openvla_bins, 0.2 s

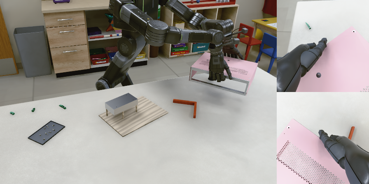R 460 -102 1328, 52 37 77, -23 93 -29, 0, tips 63 97 79, 22 75 101, 5 73 104, -13 68 99, -32 64 86. L 541 -161 1446, -8 100 -2, -60 -7 -80, 0, tips 63 -96 79, 23 -75 100, 5 -73 104, -12 -68 99, -31 -63 87. Base. Camera 792, 0 -85 -52

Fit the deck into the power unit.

128 128 128 128 128 128 0 128 128 128 128 128 128 128 128 128 128 128 128 128 128 128 128 128 128 128 128 128 0 128 128 128 128 128 128 128 128 128 128 128 128 128 128 128 128 128 128
